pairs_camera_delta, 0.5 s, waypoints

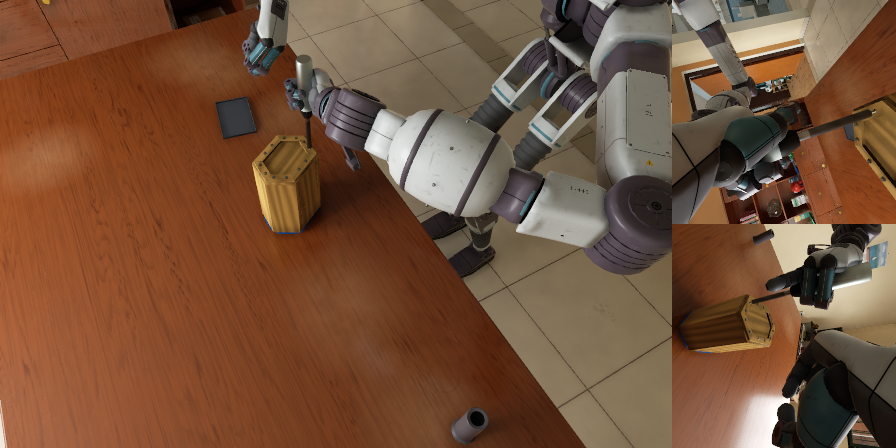R -196 -349 1073, -63 54 56, 22 82 -53, 1, tips 24 43 133, 27 74 135, 9 54 92. L -122 -251 976, -89 -2 46, -31 77 -56, 0, tips 85 -117 98, 31 -42 85, 7 -42 71. Base. Camera 1008, 1 -55 -83

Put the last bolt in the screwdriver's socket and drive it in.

R: position x=+0 y=+0 z=+0 grip=+1 thumb thumb_x=+0 thumb_y=+0 thumb_z=+0 index index_x=+0 index_y=+0 index_z=+0 middle middle_x=-1 middle_y=+0 middle_z=-1 | L: position x=+1 y=+6 z=+9 rotation rx=-0.1 ry=+0.2 rz=-0.1 thumb thumb_x=-3 thumb_y=-1 thumb_z=+1 index index_x=+1 index_y=-1 index_z=-6 middle middle_x=+0 middle_y=-3 middle_z=-1 | base forward=+0 left=+0 turn_left=+0.0
